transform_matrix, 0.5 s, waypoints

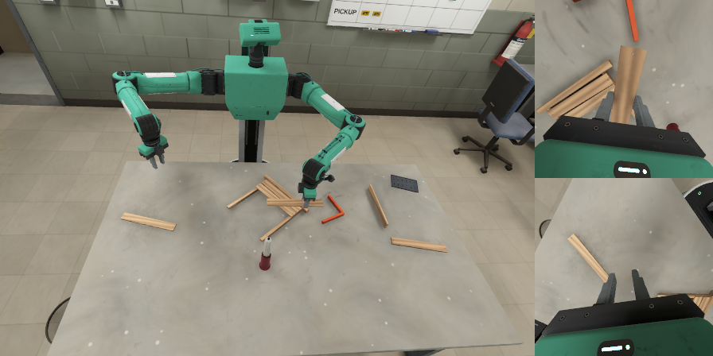R 559 -443 252, -1 0 -100, -78 63 1, 29. L 703 205 148, 0 1 -100, 100 -6 0, 37. Base. Camera 1467 -101 1127, -68 11 -73, 8 99 8
right matrix: -0.628 -0.778 -0.006 0.559 -0.779 0.628 0.001 -0.443 0.003 0.006 -1.000 0.252; gripper: 0.029
left matrix: 0.058 0.998 0.000 0.703 0.998 -0.058 0.008 0.205 0.008 0.000 -1.000 0.148; gripper: 0.037
base: 0.000 0.000 0.000

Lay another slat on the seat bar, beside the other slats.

right matrix: -0.628 -0.778 -0.005 0.559 -0.779 0.628 0.002 -0.442 0.002 0.005 -1.000 0.252
left matrix: 0.646 0.764 0.005 0.669 0.764 -0.646 0.006 0.104 0.008 0.000 -1.000 0.094; gripper: 0.027
